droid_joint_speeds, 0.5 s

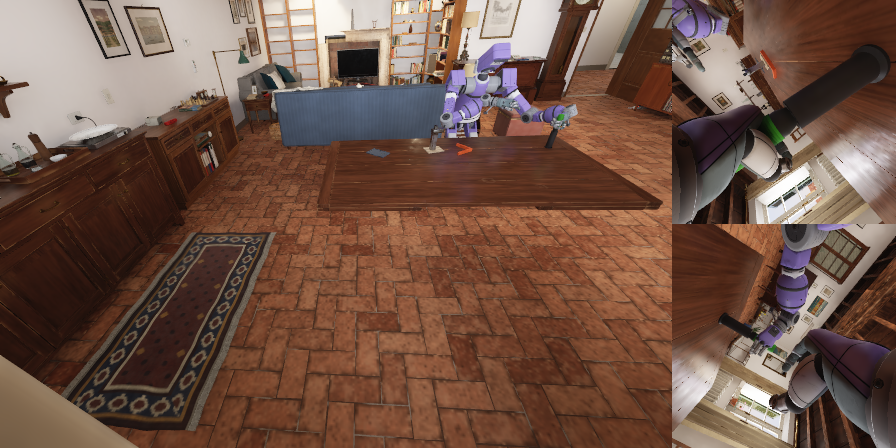R joints 81 19 -66 133 1 -56 -37, 471 131 994, 97 23 -7, -23 97 2, 26, tips 15 19 125, 15 75 125, 6 44 74, -10 40 66. L joints 65 34 16 74 92 -78 -153, 656 364 914, 98 -16 -15, 18 98 13, 0, tips 14 -39 122, 18 -47 124, 6 -41 77, -10 -37 74. Torso joints 317. Base. Camera 2594 -934 1571, -80 -9 -59, -7 100 -5

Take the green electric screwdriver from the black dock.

[0.00, 0.00, 0.00, 0.01, 0.00, 0.00, 0.00, 0.74, 0.000, 0.000, 0.000, 0.000, 0.000, 0.000, 0.000, 0.000, 0.000, 0.000, 0.000, 0.000, 0.23, 0.13, -0.07, 0.17, -0.02, -0.07, 0.38, 1.00, 0.002, -0.005, -0.001, 0.002, 0.006, -0.002, 0.000, 0.002, -0.002, 0.000, 0.000, 0.000, 0.000, 0.000, 0.000, 0.000]
